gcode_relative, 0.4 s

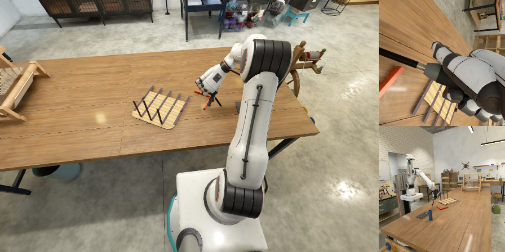R 677 -3 128, 49 42 -76, -78 60 -17, 0, tips 92 136 112, 31 55 101, 8 54 79, -17 56 76, -41 64 74. Base. Camera 11 148 789, 53 -6 -85, -12 -99 0

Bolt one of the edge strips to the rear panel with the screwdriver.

G91 G1 X16.5 Y74.4 Z36.8 A14.5 B-5.6 C-8.0 S0.0
